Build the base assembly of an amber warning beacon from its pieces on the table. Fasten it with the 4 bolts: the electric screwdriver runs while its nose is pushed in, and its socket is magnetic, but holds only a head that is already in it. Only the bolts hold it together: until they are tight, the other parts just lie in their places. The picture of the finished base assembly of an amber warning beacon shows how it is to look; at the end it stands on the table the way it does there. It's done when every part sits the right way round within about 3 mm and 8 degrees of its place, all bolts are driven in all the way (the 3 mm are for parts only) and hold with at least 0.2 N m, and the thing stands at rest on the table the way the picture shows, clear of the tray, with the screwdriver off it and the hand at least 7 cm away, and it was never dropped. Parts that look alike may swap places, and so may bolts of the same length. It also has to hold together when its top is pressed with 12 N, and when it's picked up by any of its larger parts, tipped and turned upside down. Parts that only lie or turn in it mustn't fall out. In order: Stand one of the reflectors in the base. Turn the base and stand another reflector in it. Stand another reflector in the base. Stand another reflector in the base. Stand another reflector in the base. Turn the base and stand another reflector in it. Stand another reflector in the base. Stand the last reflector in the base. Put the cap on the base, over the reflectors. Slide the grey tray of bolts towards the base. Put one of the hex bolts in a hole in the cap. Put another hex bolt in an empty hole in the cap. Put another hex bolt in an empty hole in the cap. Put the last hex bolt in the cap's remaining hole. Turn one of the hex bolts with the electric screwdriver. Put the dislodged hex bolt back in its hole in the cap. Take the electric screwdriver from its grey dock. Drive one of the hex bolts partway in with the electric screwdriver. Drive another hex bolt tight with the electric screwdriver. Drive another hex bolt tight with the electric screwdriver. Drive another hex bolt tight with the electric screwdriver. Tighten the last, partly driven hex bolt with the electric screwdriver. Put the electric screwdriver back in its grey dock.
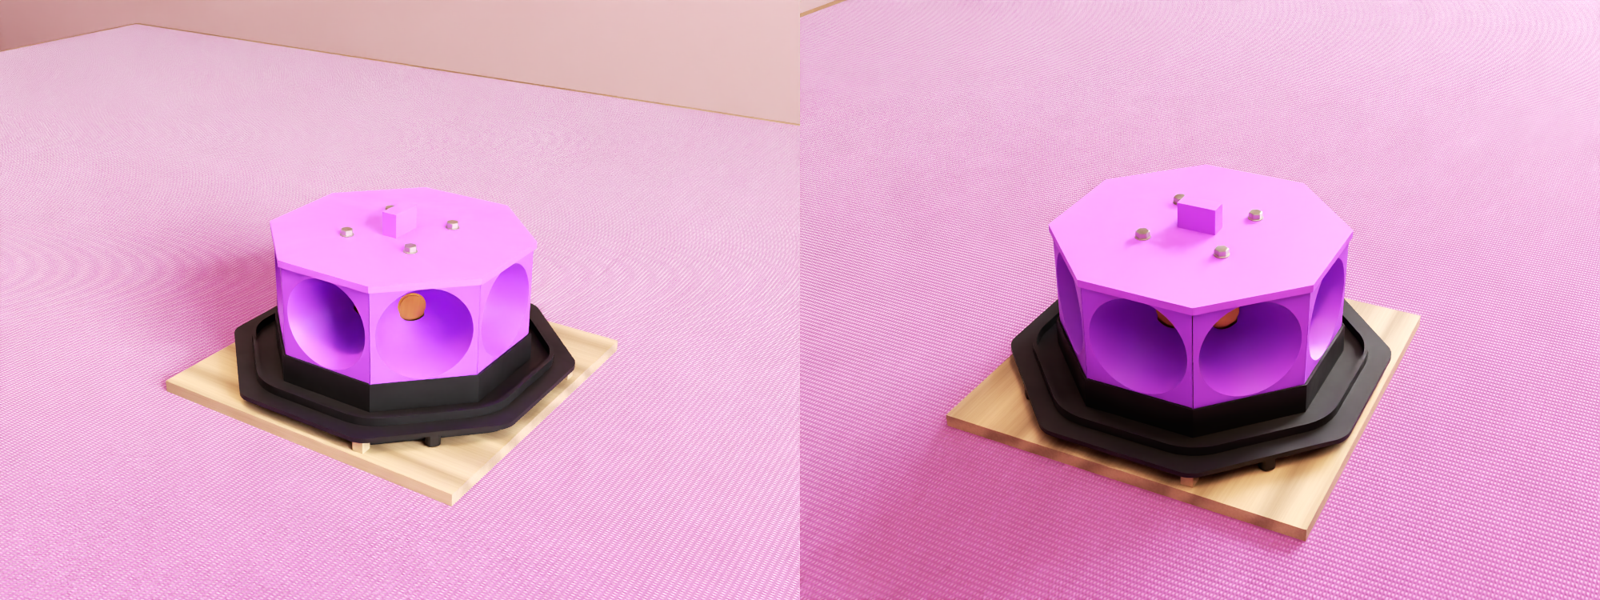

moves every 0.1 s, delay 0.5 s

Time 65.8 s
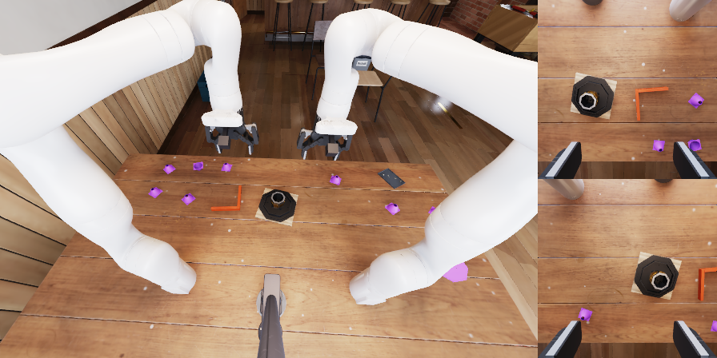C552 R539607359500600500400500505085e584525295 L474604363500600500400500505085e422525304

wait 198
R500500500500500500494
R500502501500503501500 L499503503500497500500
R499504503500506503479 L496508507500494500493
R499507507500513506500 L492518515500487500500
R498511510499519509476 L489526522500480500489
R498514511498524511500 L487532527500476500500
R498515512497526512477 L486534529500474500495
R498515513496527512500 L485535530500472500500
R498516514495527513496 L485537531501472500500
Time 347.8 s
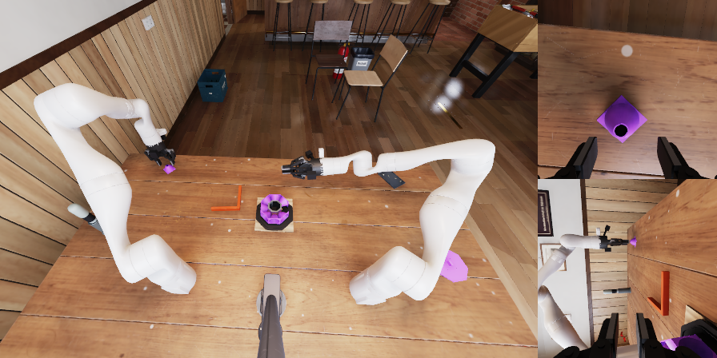C552 R518661394402517505517598499018e656606358 L366688429500600500600500500059e376566363

L498504501500518500500
L499504502500519500500
L498504501500518500500
L499504501500515500500
L498506500500511500500
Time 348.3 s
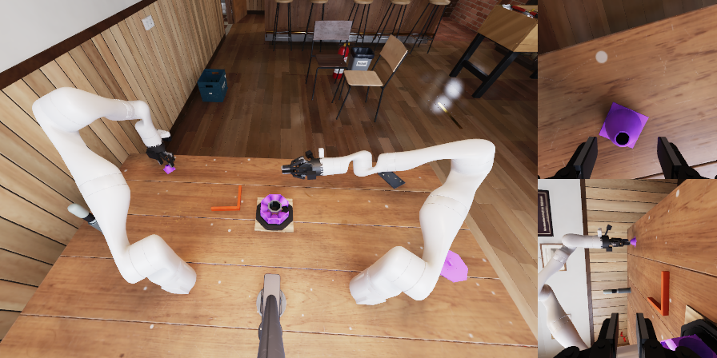C552 R518661394402517505517598499018e656606358 L365690429500600500594500465059e372568363

L500509500500507499500
L500510500
L500510501
L500510500
L500508500
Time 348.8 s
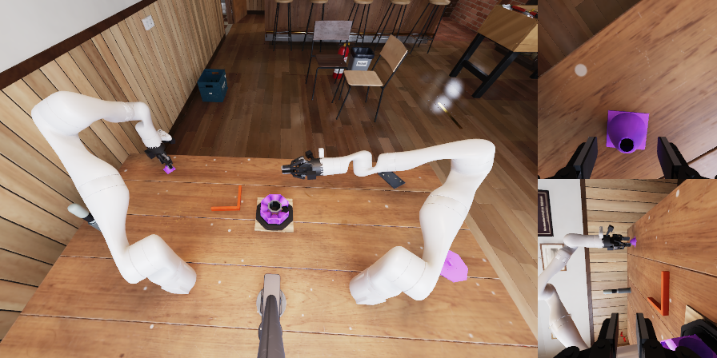C552 R518661394402517505517598499018e656606358 L364692430499600500578500437059e369571363

L501506500
hold
L500502500
L500500500500500500483
L500500500
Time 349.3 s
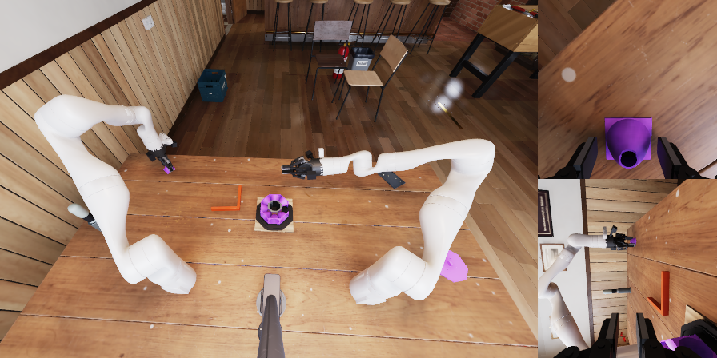C552 R518661394402518505517598499018e656606358 L364697430500600500574500433059e367574364

hold
hold
L500502499500500501494
hold
L500503499500500500500
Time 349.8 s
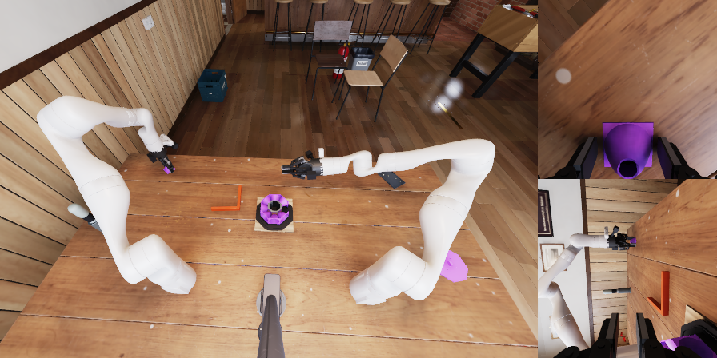C552 R518661394402517505517598499018e656606358 L364699430500600500574500433059e367575365

hold
hold
hold
hold
hold
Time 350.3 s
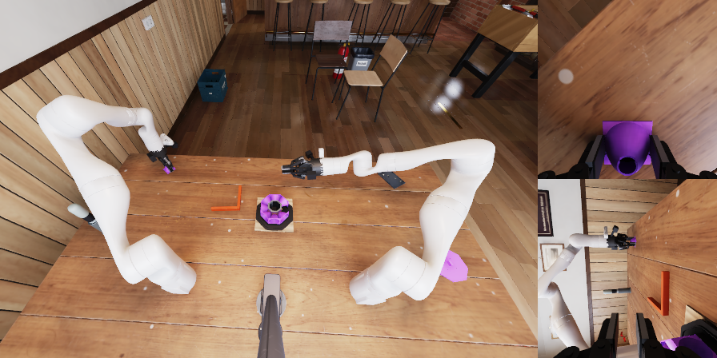C552 R518661394402517505517598499018e656606358 L364698430500600500574500433045e368574365

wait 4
L500502499
L500499499
L500495499
L500486500
L502477500500499499500
L509475498500495497500
L519478495499491494500
L532484492498485491500
L541487490497480489500e500492492
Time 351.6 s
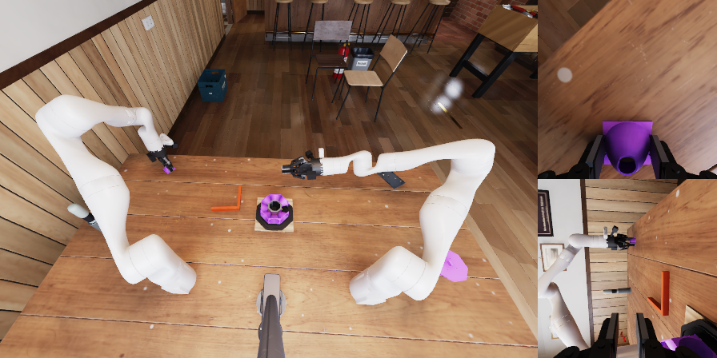C552 R518661394402517505517598499018e656606358 L364697430500600500574500433045e367574365

L547491488496477487500
L548491487495476486500
L549492486493476485500
L550492487492477485500
L550491488491478486500
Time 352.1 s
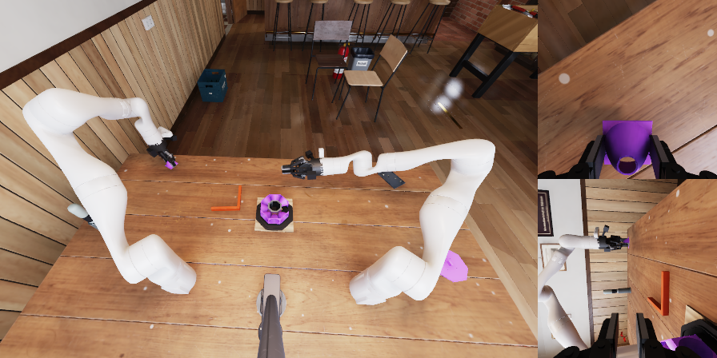C552 R518661394402517505517598499018e656606358 L374686428510600499584491446044e369567360

L549491488490478486500
L550492487489478486500
L549492487488479486500
L549491487487479486500
L549491487486480486500
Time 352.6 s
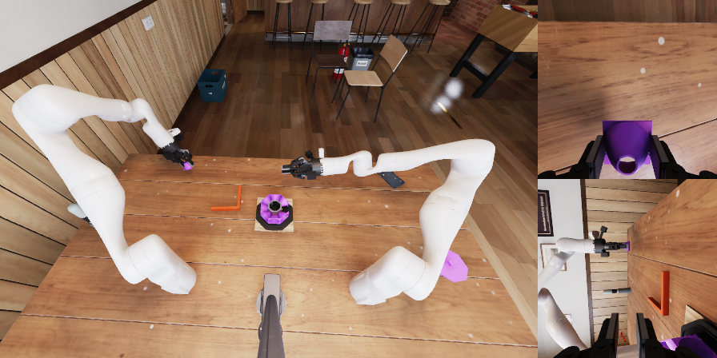C552 R518661394402517505517598499018e656607358 L400681421534594498593466488044e370564357

L549491486485481486500
L549490486484482486500
L549490486483482486500e495507504
L549491487482483486500
L548492486481484486500
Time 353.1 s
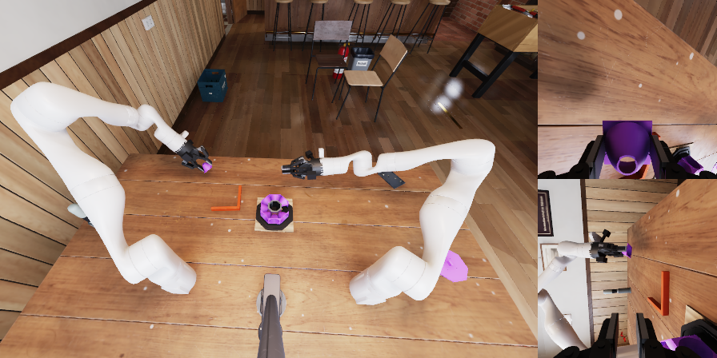C552 R518661394402517505517598499018e656607358 L426677414557582496578447533044e371562356

L549492486480485487500
L549491487480486487500
L549491487479487486500
L548491488478488486500
L549491487478489487500
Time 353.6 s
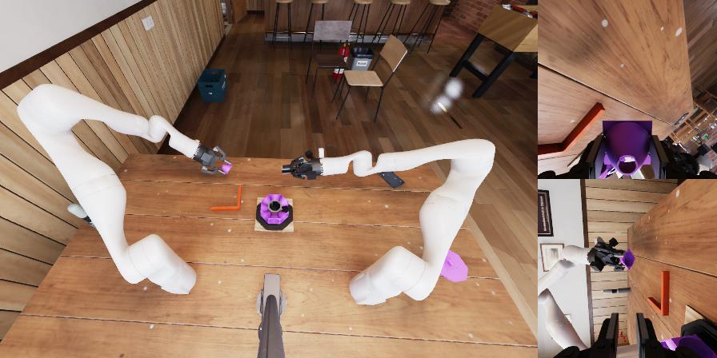C552 R518661394402517505517598499018e656606358 L452672406576564495548448571044e370564358

L548491487479491488500e499528519
L545492488480492489500
L540496491485494491500
L535500493490497494500
L528504497495498497500
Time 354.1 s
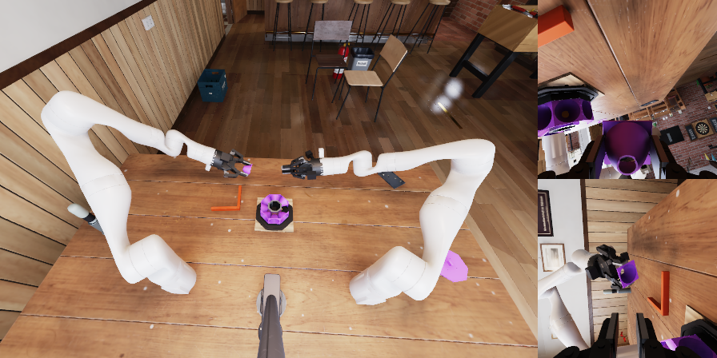C552 R518661394402518505517598499018e656606358 L478667400590542494518474595044e370572365

L524505498
L517505499
L510504500
L504502500
L502500500
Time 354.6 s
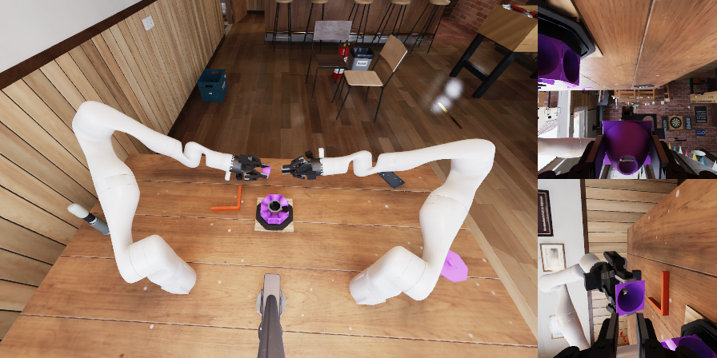C552 R518661394402518505517598499018e656606358 L499664395596526494506500600044e373585375

hold
hold
hold
hold
hold
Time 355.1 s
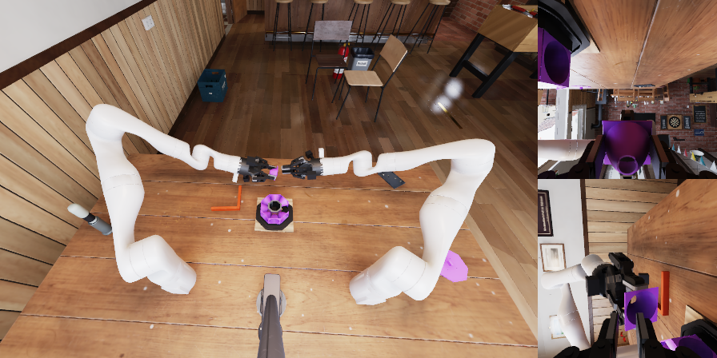C552 R518661394402518505517598499018e656606358 L505666394596526495505500600044e376590379

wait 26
R499500500
R498500500
R495501500
R492501500
R489502500
R489502500
R490502500
R492501501
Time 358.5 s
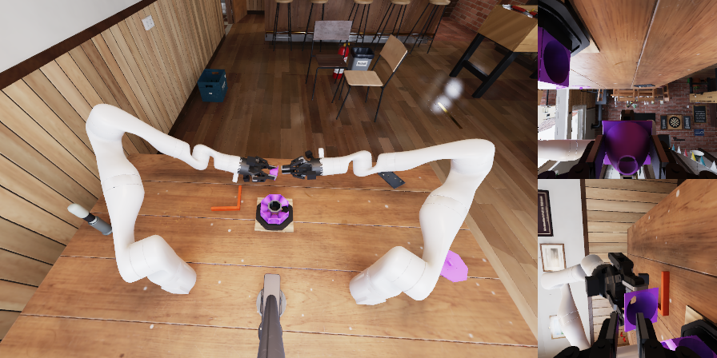C552 R517661394402518505517598499018e656607358 L506666394596526495505500600044e376590379

R493501500
R495500500
hold
R499500500
R500501500500500500482
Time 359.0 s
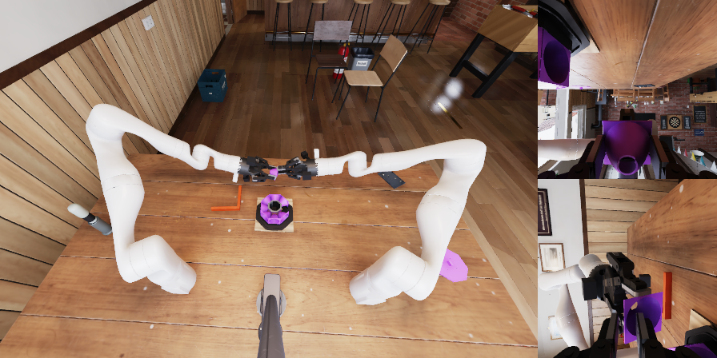C552 R512662394402518505517598499018e653609361 L506666394596526495505500600044e376590379

R500500500
hold
hold
hold
L500500500500500500506
